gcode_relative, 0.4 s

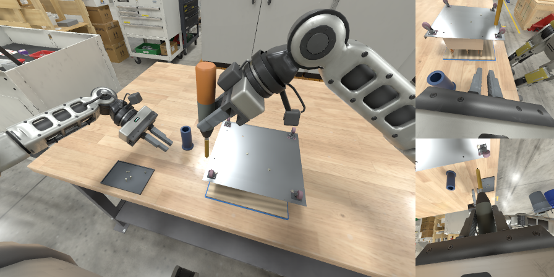R 378 97 286, -4 67 -74, -100 -6 0, 34. L 411 232 128, -8 -84 -54, -98 16 -11, 13. Base. Head 16 46. Camera 118 22 506, 67 19 -72, 27 -96 0

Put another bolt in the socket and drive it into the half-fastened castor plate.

T1 G91 G1 X-9.7 Y-13.1 Z-19.5 A-0.1 B0.3 C-1.4 S0.0
T2 G91 G1 X-12.0 Y18.8 Z-18.2 A13.1 B-4.7 C-7.9 S13.2
